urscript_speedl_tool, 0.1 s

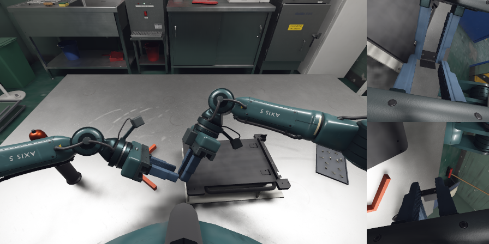R 2 417 238, -45 71 -54, 22 -50 -84, 23. L -30 407 235, 86 50 -8, 21 -51 -84, 33. Base. Head 0 44. Camera 1326, 0 69 72, 100 0 0

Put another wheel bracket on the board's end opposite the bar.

speedl(in_tool([0.000, 0.000, 0.000, 0.00, 0.00, 0.00]), a=5) # right
rq_move(208) # right
speedl(in_tool([0.000, 0.000, 0.000, 0.00, 0.00, 0.00]), a=5) # left
rq_move(185) # left
set_base([0.000, 0.000, 0.00])
set_head([0.00, 0.00])
